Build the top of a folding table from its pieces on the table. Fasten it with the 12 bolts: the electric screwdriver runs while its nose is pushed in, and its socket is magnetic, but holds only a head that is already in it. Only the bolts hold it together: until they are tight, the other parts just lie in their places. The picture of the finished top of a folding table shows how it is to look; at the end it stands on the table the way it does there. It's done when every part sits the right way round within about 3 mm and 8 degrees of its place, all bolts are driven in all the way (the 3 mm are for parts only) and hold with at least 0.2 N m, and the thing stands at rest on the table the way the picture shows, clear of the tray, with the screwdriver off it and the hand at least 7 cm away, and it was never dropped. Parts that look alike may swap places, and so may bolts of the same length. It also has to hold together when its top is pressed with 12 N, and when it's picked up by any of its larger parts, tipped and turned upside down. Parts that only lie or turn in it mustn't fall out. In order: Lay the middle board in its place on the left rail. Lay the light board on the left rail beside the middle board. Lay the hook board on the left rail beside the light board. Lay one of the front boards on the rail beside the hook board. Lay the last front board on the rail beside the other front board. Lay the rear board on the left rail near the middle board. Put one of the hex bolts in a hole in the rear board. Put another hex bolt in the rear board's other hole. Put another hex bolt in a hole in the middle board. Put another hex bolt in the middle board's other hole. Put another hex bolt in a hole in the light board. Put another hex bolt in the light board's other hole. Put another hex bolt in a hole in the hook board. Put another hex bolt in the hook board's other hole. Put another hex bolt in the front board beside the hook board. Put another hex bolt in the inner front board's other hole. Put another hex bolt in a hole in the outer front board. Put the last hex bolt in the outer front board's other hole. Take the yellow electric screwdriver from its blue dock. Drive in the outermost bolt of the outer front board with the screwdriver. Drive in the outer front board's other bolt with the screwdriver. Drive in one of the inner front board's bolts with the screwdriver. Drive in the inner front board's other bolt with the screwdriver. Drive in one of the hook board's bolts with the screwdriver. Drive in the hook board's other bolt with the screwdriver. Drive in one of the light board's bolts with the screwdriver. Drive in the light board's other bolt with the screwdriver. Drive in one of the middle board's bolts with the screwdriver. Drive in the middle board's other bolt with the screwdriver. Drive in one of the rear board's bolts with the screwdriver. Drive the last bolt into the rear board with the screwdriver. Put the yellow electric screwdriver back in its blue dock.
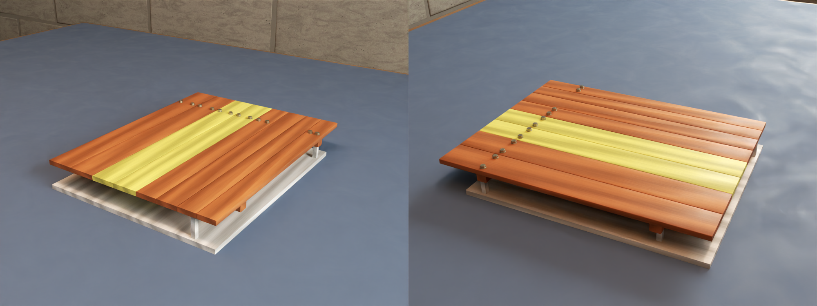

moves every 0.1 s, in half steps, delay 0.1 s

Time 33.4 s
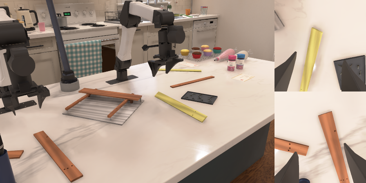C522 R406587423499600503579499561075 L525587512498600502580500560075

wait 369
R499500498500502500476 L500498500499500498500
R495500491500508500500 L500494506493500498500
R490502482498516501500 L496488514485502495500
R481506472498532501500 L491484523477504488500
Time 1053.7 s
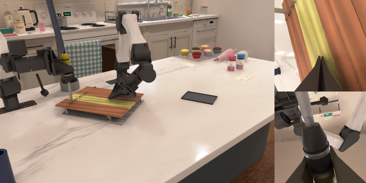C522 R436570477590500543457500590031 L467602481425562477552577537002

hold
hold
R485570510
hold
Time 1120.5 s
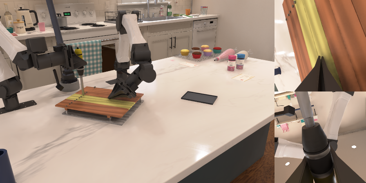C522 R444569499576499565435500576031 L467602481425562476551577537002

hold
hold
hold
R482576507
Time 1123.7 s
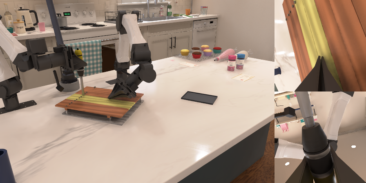C522 R444570499576499565435500576031 L467602481425562476551577537002

hold
R482578507
hold
hold
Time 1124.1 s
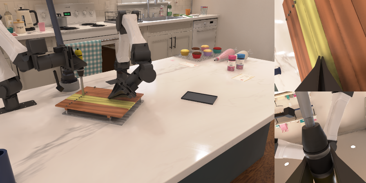C522 R443570499576499565435500576031 L467602481425562476551577537002

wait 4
R482574507
R484562506509502529500
R487546506507502523500
R493528504505502515500
R500508500500502506500
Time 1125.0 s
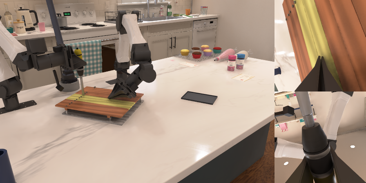C522 R443569499576498565435501576031 L467602481425562476551577537002

R504488499497502497500
R507468496495502488500
R510454497493502482500
R511442498490502477500
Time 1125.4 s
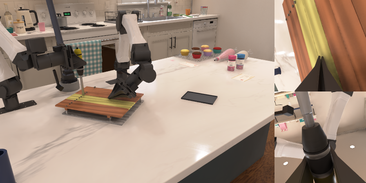C522 R443568499576498565435502576031 L467602481425562476551577537002

R512430495488502474500
R512422495487502469500
R512416495487502466500
R512418495
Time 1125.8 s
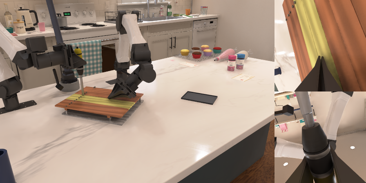C522 R443566499576498565435504576031 L467602481425562476551577537002

R510440499492502478500
R508464506495500488500
R506476510498500494500
R508480512499500496500
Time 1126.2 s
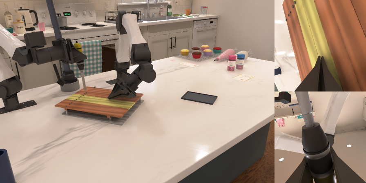C522 R444562500575497566435506576031 L467602481425562476551577537002

R509480511499500496500
R511476509
R510472505
hold
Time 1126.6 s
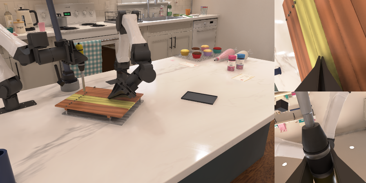C522 R444564502575499566434502575031 L467602481425562476551577537002

hold
hold
hold
hold
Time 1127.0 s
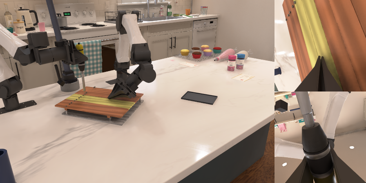C522 R444564502575499566434502575031 L467602481425562476551577537002

hold
hold
hold
hold
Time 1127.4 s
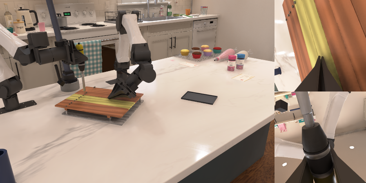C522 R444564502575499566434502575031 L467602481425562476551577537002

hold
R507472496495502488500
R507478496497502490500
R506482498498500489500
R506484498498500489500
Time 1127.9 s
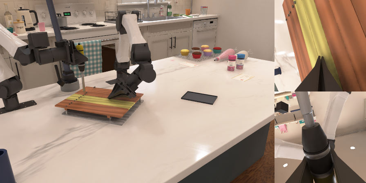C522 R445565502576500565435501576031 L467602481425562476551577537002

R503488497498500491500
R505490496
R505490496498500491500
R503492497
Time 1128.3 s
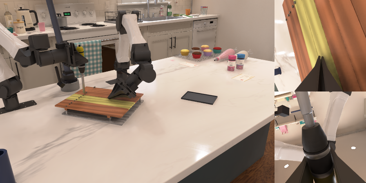C522 R445567502575500566434500575031 L467602481425562476551577537002

R502494499
R503496497499500496500
hold
R504496499
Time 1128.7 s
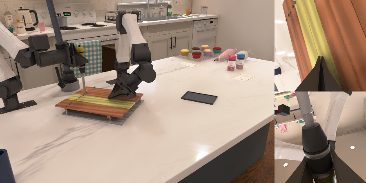C522 R445567502575499566434501575031 L467602481425562476551577537002

R503492503499500496500
R500492503
R494492502
R493492501
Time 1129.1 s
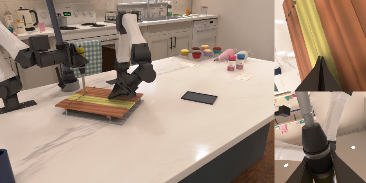C522 R445567502575499566434500575031 L467602481425562476551577537002

R495492497
R499492496
R503494495
R507494499
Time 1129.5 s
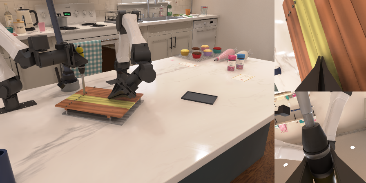C522 R444567502575499566434501576031 L467602481425562476551577537002

R510494502
R504494505
R500492503
R497492500
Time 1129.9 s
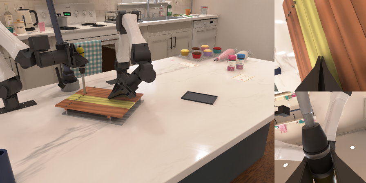C522 R445567502575499566434501575031 L467602481425562476551577537002

R496492498
hold
hold
hold
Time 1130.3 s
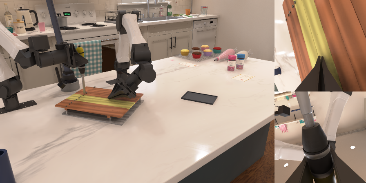C522 R444567502575499566434501575031 L467602481425562476551577537002

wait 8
R497496500
R499502498500500500500
R499512498502500506500
R497524500503500510500
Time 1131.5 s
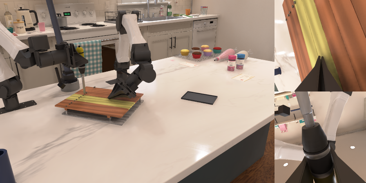C522 R445567502576499565435501576031 L467602481425562476551577537002

R496538501506500516500
R491554502508500522500
R489564499511502528500
R484572503510502531500
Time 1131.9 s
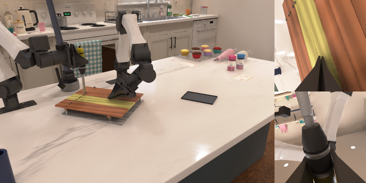C522 R445568502576500565435500576031 L467602481425562476551577537002

R482576507510500533500
R483578504
R481578503
R481578503
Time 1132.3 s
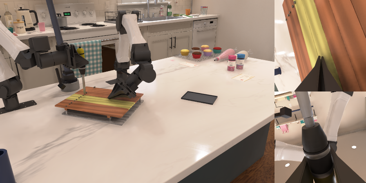C522 R445569502576500566434499576031 L467602481425562476551577537002

hold
R483578504512502535500
hold
hold
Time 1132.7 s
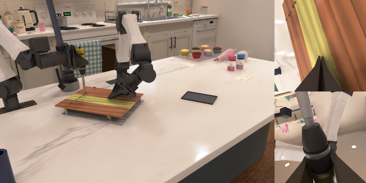C522 R445569502576499565435499576031 L467602481425562476551577537002

R481580506
hold
R480580504
hold
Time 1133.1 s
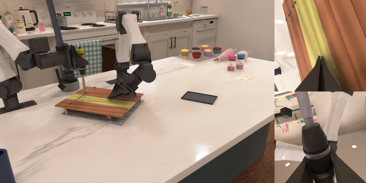C522 R445569502576499565435499576031 L467602481425562476551577537002

hold
hold
R483580504
hold
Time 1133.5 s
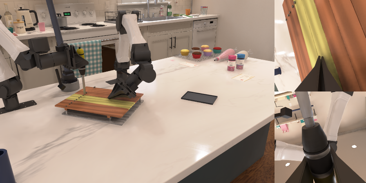C522 R445569501576499565435499576031 L467602481425562476551577537002

R481580506
R481580506
hold
hold
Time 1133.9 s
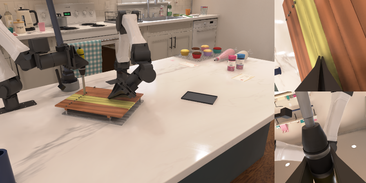C522 R445569501576499565435499576031 L467602481425562476551577537002

R480582504
hold
hold
hold
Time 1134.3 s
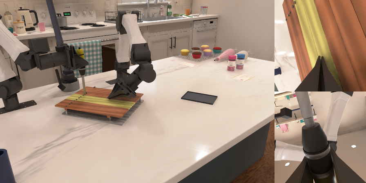C522 R445570501576499565435499576031 L467602481425562476551577537002

R481582506
hold
R481582506
hold
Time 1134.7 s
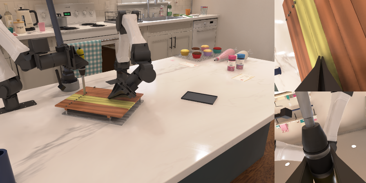C522 R445570502576499565435499576031 L467602481425562476551577537002

hold
hold
R481582506
hold
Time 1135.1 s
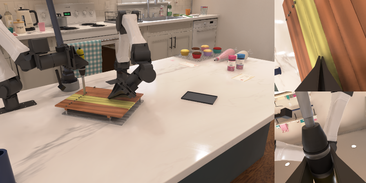C522 R445570502576499565435499576031 L467602481425562476551577537002

R481582506
hold
hold
hold
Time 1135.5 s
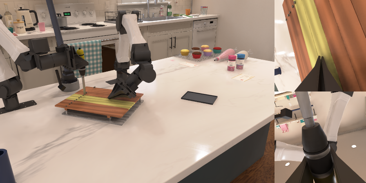C522 R445570501576499565435499576031 L467602481425562476551577537002

hold
hold
hold
hold
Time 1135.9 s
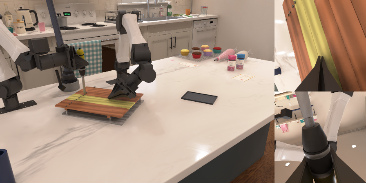C522 R445570502576499565435499576031 L467602481425562476551577537002

hold
hold
hold
hold
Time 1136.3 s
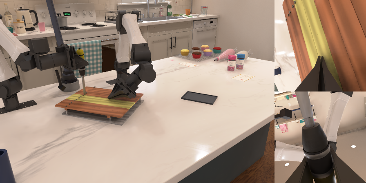C522 R445570502575499566434499575031 L467602481425562476551577537002

hold
hold
hold
hold
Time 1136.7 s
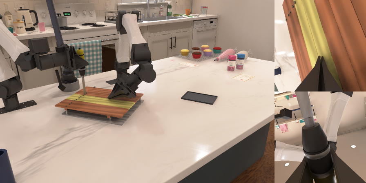C522 R445570502575499566434499575031 L467602481425562476551577537002

R484572503509502532500
R486558502507502526500
R491538502506502519500
R498516501502502509500
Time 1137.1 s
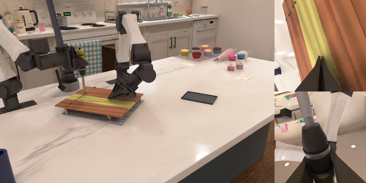C522 R445569501576498565435500576031 L467602481425562476551577537002

R503496500497502500500
R509474495495502491500
R513458494493502485500
R513444494492502478500
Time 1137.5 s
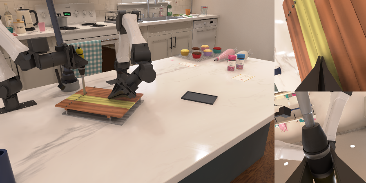C522 R444568502576498566434501576031 L467602481425561476551577537002

R513434491489504472500
R515424495488502468500
R515418493487504466500
R513414491
